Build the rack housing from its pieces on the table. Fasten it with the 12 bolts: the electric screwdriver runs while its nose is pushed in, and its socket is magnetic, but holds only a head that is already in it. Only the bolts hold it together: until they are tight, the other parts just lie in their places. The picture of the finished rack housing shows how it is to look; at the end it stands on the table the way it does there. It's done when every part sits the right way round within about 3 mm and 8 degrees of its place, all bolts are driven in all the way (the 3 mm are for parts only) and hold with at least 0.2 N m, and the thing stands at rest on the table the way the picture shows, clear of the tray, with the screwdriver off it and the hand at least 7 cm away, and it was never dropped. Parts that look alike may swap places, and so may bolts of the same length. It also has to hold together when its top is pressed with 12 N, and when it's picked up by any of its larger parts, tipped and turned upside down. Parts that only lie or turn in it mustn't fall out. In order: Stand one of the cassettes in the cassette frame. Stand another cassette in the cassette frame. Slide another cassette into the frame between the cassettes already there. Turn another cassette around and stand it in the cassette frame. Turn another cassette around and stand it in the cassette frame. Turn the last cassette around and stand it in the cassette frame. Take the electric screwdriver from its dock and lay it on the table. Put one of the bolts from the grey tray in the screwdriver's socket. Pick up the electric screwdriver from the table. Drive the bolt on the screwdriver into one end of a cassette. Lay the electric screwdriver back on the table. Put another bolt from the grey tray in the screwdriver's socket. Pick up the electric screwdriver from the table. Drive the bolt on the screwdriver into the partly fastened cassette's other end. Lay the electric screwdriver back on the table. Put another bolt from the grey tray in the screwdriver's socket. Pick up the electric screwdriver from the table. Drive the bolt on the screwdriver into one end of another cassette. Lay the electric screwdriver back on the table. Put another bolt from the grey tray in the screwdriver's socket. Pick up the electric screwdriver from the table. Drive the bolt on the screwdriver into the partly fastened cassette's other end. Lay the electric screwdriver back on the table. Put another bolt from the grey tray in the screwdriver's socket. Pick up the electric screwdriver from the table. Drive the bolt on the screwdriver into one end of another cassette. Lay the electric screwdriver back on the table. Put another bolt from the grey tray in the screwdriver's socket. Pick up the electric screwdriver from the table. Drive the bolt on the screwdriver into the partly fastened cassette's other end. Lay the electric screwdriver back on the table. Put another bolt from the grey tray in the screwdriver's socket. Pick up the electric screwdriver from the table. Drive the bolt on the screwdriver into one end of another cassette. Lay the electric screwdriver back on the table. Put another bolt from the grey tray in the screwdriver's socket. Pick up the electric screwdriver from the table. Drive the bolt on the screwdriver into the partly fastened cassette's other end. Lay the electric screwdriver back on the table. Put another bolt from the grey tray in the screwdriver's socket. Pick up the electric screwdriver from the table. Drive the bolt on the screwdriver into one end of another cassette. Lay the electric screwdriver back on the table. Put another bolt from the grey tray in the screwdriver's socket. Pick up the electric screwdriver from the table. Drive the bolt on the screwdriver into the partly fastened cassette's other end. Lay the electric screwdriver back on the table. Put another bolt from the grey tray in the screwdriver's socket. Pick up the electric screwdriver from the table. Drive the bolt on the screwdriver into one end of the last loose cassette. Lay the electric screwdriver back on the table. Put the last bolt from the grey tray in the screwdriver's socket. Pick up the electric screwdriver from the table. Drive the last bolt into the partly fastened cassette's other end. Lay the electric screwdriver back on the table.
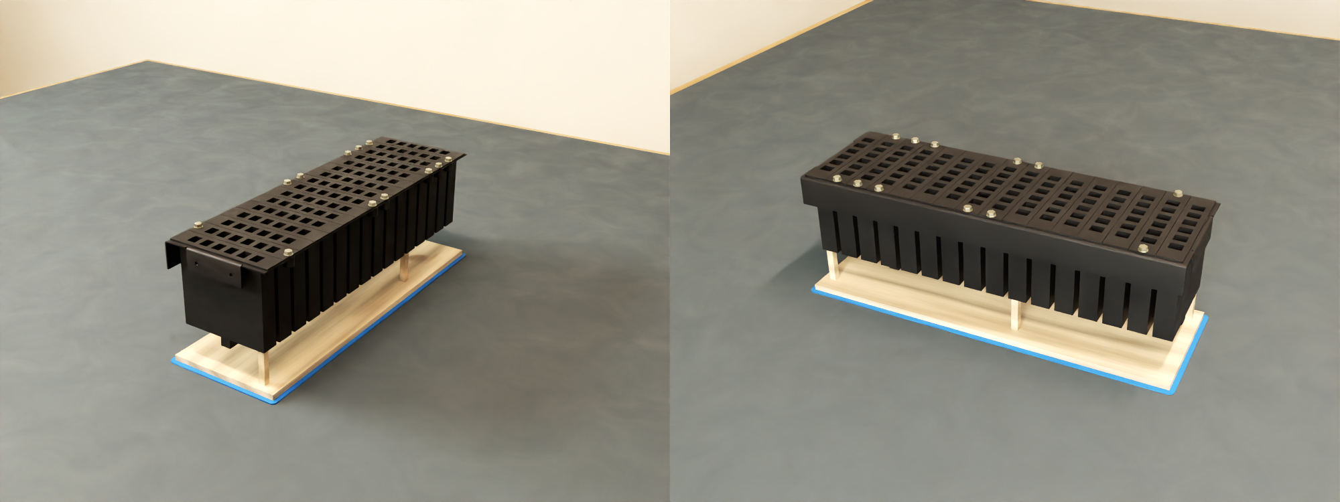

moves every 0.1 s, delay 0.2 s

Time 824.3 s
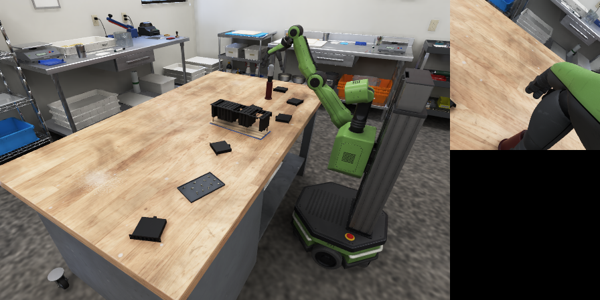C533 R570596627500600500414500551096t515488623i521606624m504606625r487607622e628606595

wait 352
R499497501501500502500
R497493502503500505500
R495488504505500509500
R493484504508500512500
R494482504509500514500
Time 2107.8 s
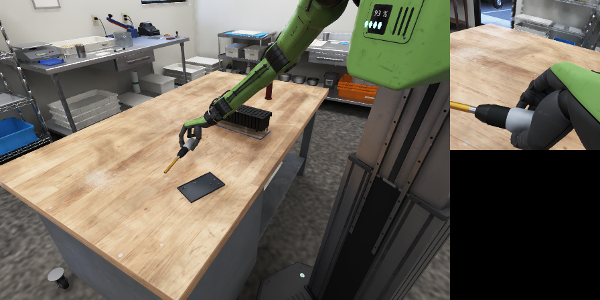C533 R460636470471589466411488544028t515523624i524566626m506565626r490543556e546546463

R500512499500501501500
R499511500501501502500
R500511500
R500510499
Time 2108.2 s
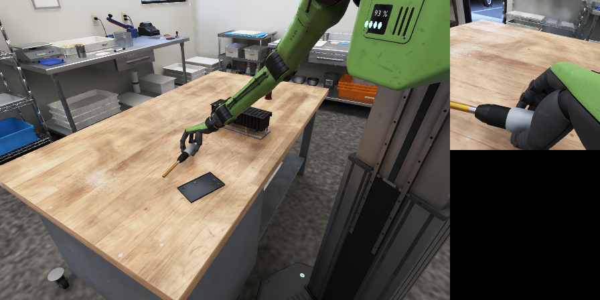C533 R461642469468588466414488549028t515523624i524566626m506565626r490543556e546551458

R501509499500501501500
R500506500
R500503500500500501500
R500501500
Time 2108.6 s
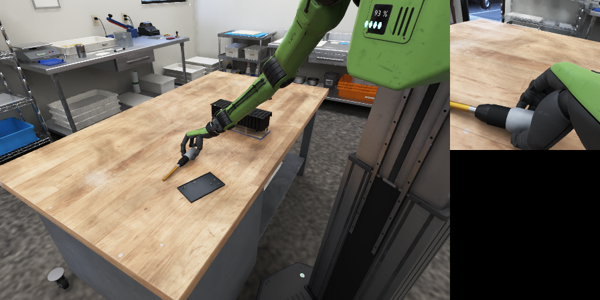C533 R461646469466588467414486550028t515523624i524566626m506565626r490543556e543555454

Rt503522494
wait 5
Rt501511498i499494499m500495499
Rt499500500i500499500m500499500
Rt500499500i500501500m500501500
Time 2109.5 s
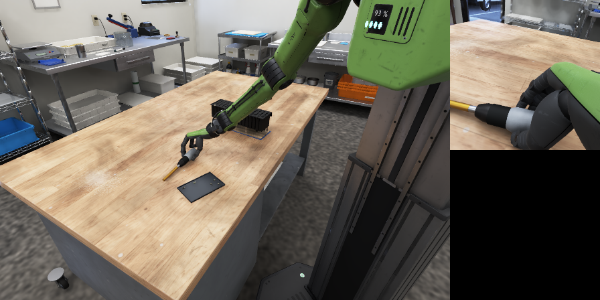C533 R460646469466588467414485550028t515523624i524566626m506565626r490543556e542556452

Rt500498500i500503500m500503500
Rt500497500i500504500m500504500
Rt500496500i500504500m500504500
Rt500498500
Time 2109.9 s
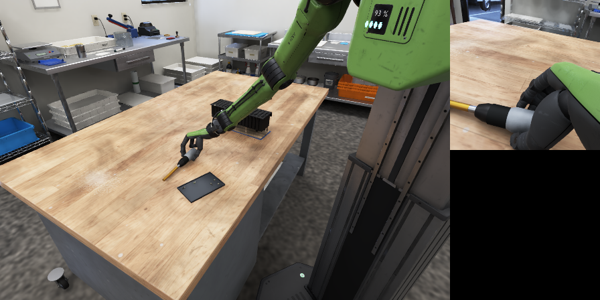C533 R461646469466588467414485550033t515521624i524569626m506568626r490543556e542556452

Rt500501500
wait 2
Rt500498500i500504499m500505499r500499502
R500499500r500498508
R500498500t500495500i500506499m500506499r500498507
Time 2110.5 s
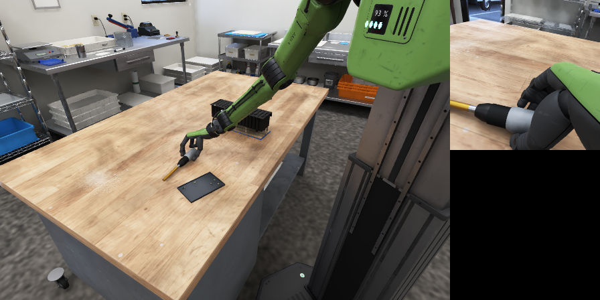C533 R461646469466588467414485550037t515520624i524573626m506571626r490543556e542556452

R500497500i500503500r500497508
R500495499500499499500t501496500i500504500m500504500r500499507
R501492500r500500504
R500488500499499499500r500501500
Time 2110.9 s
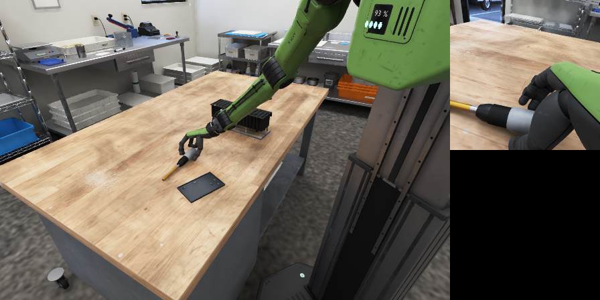C533 R460645469466588467414486549048t514515624i524578625m506578625r490540565e543555453

R500483500499499498500t500499500
R499479500499499498500
R498477501499499497500
R499481500499500497500
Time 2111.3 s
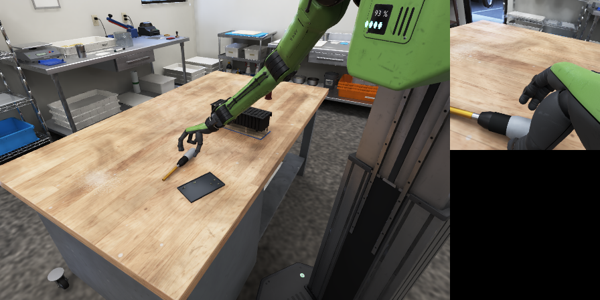C533 R461640469469588465413488548052t515513624i524580625m506580625r490540567e546551458

hold
R500498499
hold
hold
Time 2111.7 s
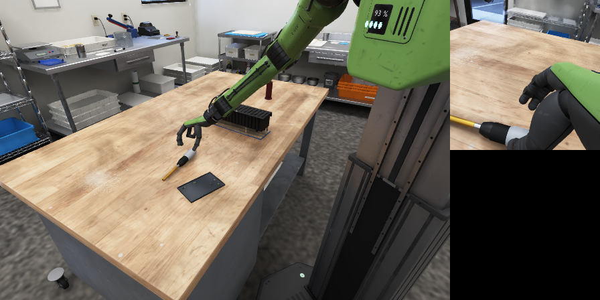C533 R460634469472589464413491548052t515513624i524580625m506580625r490540566e547544465

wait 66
Rt500497501i499504501m500494498
Rt500489501i496513501m499481487
Rt500481500i494519500m499469470
Rt500479498i494516499m500471458
Ri495512497m501484465
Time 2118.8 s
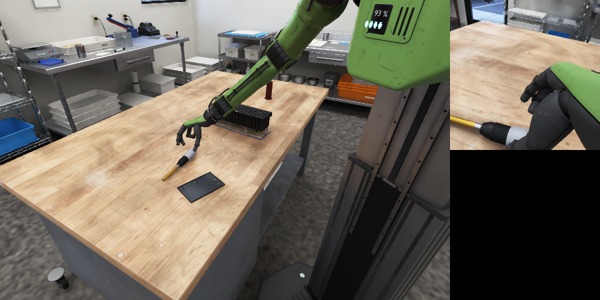C533 R460634469472589464413491548057t515506625i522590627m505566617r490540566e547544465

Rt500493498
Rm501500492
hold
Rm500500499
